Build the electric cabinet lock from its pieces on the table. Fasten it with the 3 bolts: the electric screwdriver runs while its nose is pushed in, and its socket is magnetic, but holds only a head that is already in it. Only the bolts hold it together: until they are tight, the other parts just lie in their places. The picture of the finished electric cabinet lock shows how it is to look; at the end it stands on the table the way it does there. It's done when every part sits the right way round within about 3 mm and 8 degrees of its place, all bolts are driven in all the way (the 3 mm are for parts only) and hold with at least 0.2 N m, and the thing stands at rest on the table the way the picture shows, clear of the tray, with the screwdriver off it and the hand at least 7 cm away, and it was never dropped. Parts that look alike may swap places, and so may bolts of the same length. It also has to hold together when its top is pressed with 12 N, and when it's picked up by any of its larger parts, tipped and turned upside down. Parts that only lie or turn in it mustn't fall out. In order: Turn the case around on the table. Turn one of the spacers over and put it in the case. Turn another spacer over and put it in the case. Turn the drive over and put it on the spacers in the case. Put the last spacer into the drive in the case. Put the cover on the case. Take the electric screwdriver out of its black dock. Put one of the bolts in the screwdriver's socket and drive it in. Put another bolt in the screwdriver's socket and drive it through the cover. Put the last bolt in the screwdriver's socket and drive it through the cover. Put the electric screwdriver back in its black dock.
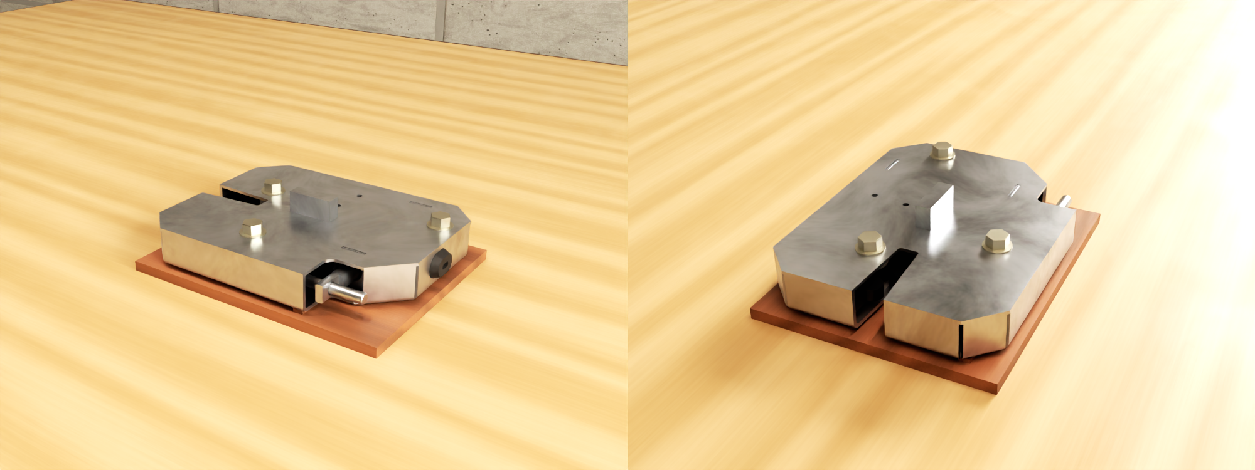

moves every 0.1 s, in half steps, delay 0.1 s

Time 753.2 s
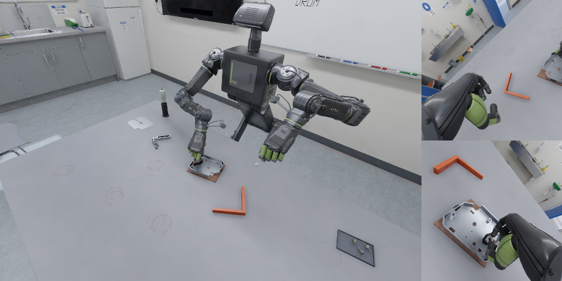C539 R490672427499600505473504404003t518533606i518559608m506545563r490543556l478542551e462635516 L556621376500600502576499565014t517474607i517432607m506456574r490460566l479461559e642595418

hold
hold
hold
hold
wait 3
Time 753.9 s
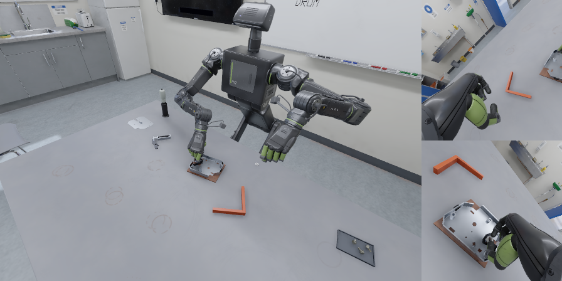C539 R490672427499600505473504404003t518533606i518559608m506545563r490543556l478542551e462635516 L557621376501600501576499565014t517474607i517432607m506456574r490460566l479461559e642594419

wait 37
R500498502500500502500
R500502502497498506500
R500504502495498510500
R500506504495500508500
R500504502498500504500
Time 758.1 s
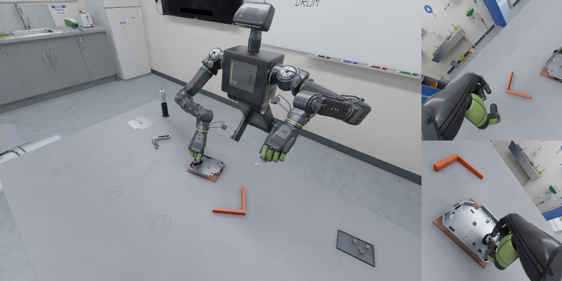C539 R490673427494600502473501404003t518533606i518559608m506545563r490543556l478542551e462635516 L557621376501600501576499565014t517474607i517432607m506456574r490460566l479461559e642594419

R500504502
R500502502
R500502504
R502502504
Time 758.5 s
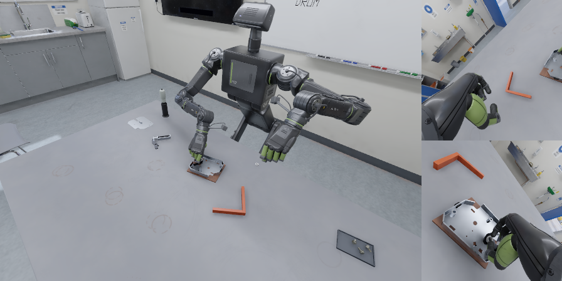C539 R490674427493600502473500404003t518534606i518559608m506545563r490543556l478542551e463636517 L557621376501600501576499565014t517474607i517432607m506456574r490460566l479461559e642594419

R502502502
hold
hold
hold
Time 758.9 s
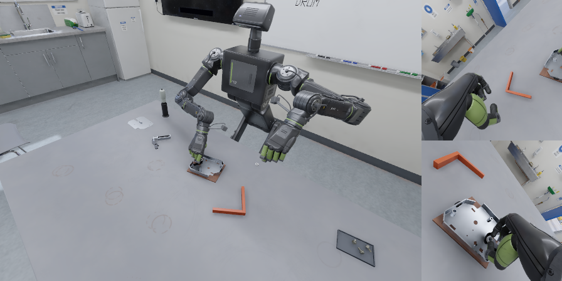C539 R490675427493600502473500404004t518533606i518559608m506545563r490543556l478542551e463636517 L557621376501600501576499565014t517474607i517432607m506456574r490460566l479461559e642594419

hold
hold
Ri501494496
hold
hold
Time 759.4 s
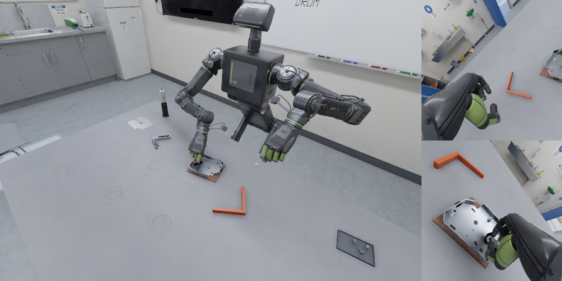C539 R490675427493600502473500404004t517533606i518559608m506545563r490543556l478542551e463636517 L557621376501600501576499565014t517474607i517432607m506456574r490460566l479461559e642594419

hold
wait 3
Ri501494497
hold
hold
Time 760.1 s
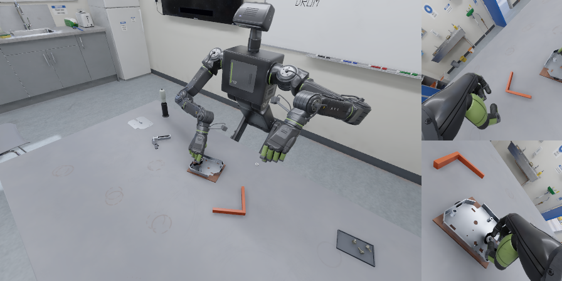C539 R490675427493600502473500404004t517533606i518559608m506545563r490543556l478542551e463636517 L557621376501600501576499565014t517474607i517432607m506456574r490460566l479461559e642594419

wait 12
R500498502t502508496i502492495
R500500502t502511495i502490494
hold
Rt502512495i502489494
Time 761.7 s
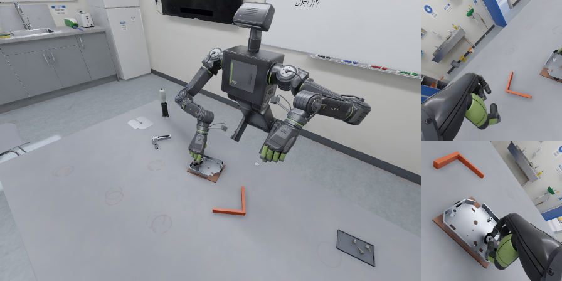C539 R490675427493600502473500404004t517533606i518559608m506545563r490543556l478542551e463636517 L557621376501600501576499565014t517474607i517432607m506456574r490460566l479461559e642594419

Rt501507497i501493497
Rt500501499i500499499
Rt500498500i500502500
Rt500496501i500504500
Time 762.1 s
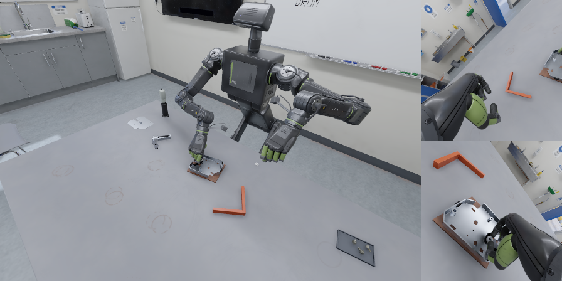C539 R490675427493600502473500404004t517533607i518559608m506545563r490543556l478542551e463636517 L557621376501600501576499565014t517474607i517432607m506456574r490460566l479461559e642594419

Rt500493501i499508500m500500502r500499501l500499501
Rt500495500m500499506r500499502
R498498502t500498499r500498506l501498505
Rm500500506r500499504l501499504
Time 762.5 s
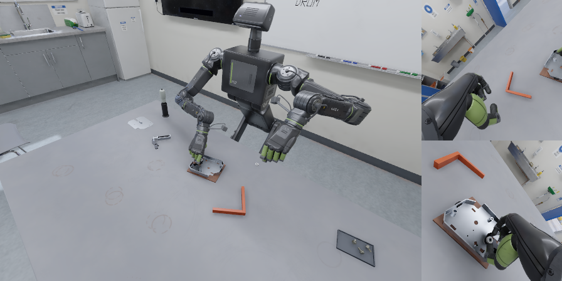C539 R490675427493600502473500404013t517527607i518566608m506544565r490542557l478541552e463636517 L557621376501600501576499565014t517474607i517432607m506456574r490460566l479461559e642594419

Rm500500506r500499507
Rl500499504
Rr500499504l500499504
Rm500500501l500499503
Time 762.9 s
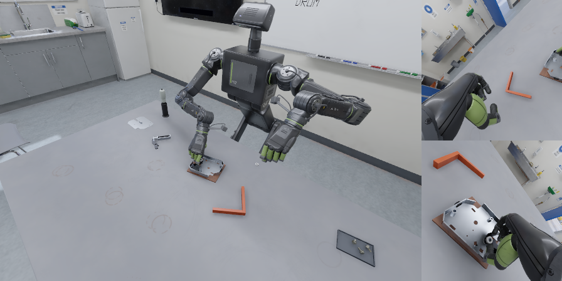C539 R490675427493600502473500404013t517527606i517567608m506544573r490541564l479540556e463636517 L557621376501600501576499565014t517474607i517432607m506456574r490460566l479461559e642594419

hold
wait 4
R500490502
R500476502
R500456502
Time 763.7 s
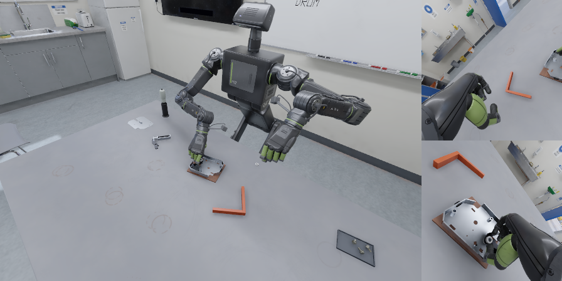C539 R490675427493600502473500404013t517527606i517567608m506544574r490540566l478539559e463636517 L557621376501600501576499565014t517474607i517432607m506456574r490460566l479461559e642594419

R500436502
R500432504
R500438504e488472483
R502460502
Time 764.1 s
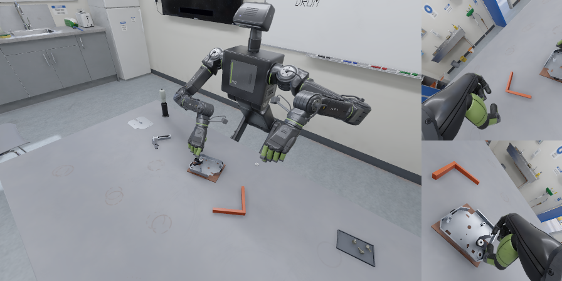C539 R490663427493600502473500404013t517527606i517567608m506544574r490540566l478539559e461632514 L557621376501600501576499565014t517474607i517432607m506456574r490460566l479461559e642594419

R500482502
hold
hold
hold
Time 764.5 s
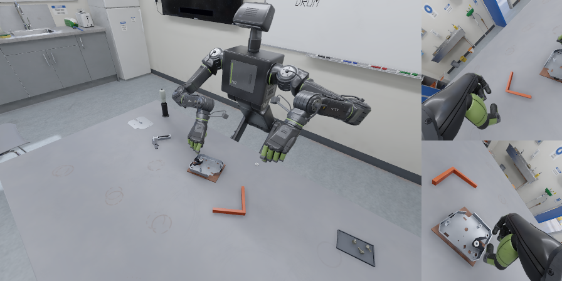C539 R490658427493600502473500404013t517527606i517567608m506544574r490540566l478539559e460629513 L557621376501600501576499565014t517474607i517432607m506456574r490460566l479461559e642595419

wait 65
R500490504t500499500i500501500
R501474508500498500500
R500472520500490500500
R496488540500478500500
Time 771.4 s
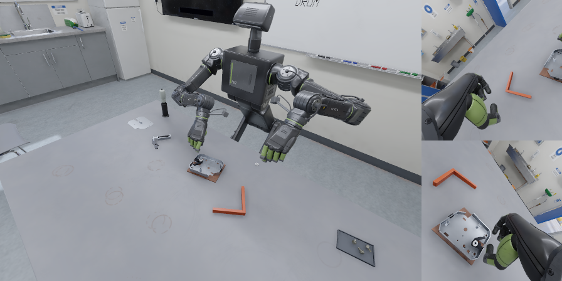C539 R490654428493600502475500403014t517527606i517568608m506544574r490540566l478539559e459629513 L557621376501600501576499565014t517474607i517432607m506456574r490460566l479461559e642595419

R492504554500470498500
R494510560500466496500
R494510562498466498500
R492510561500464498500
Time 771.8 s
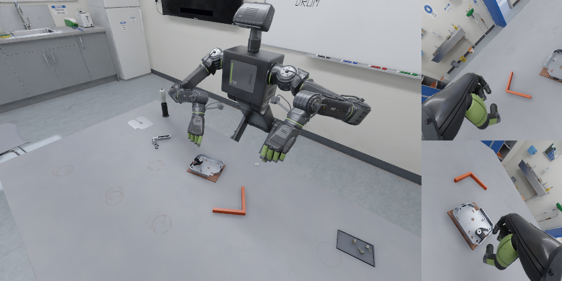C539 R489656439494600500497500400014t517526606i517568608m506544574r490540566l479539559e453629523 L557621376501600501576499565014t517474607i517432607m506456574r490460566l479461559e642595419

R492510561500464496500
R496508558500466496500
R496508560500464498500
R494508560500464498500
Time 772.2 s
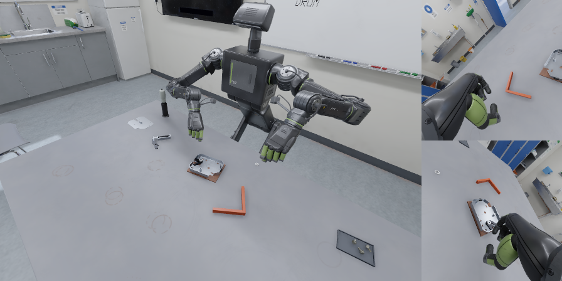C539 R487658452496600499524500403014t517526606i517568608m506544574r490540566l479539559e446628538 L557621376501600501576499565014t517474607i517432607m506456574r490460566l479461559e642595419

R494508562500466496500
R494510562500466496500
R494512560500464498500
R492512557500464498500
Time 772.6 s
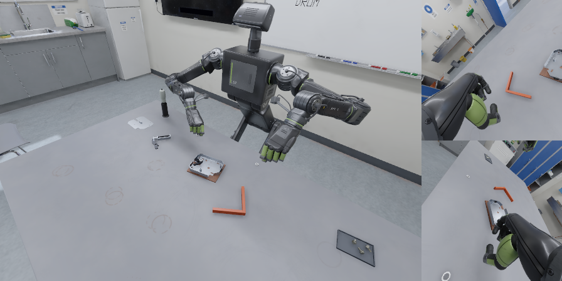C539 R486660465498600498549499413014t517526606i517568608m506544574r490540566l479539559e443624552 L557621376501600501576499565014t517474607i517432607m506456574r490460566l479461559e642595419

R492512557500464498500
R494512556502464498500
R496516554502464496500
R494524554500464496500
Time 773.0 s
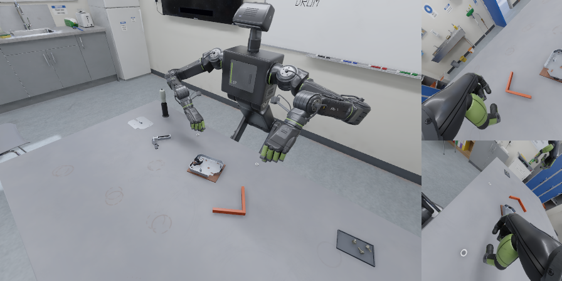C539 R485663477500600498571498429014t517526606i517568608m506544574r490540566l479539559e441621563 L557621376501600501576499565014t517474607i517432607m506456574r490460566l479461559e642595419

R495534548500466498500
R496546536500466498500
R500546524500470498500
R501538512500480500500
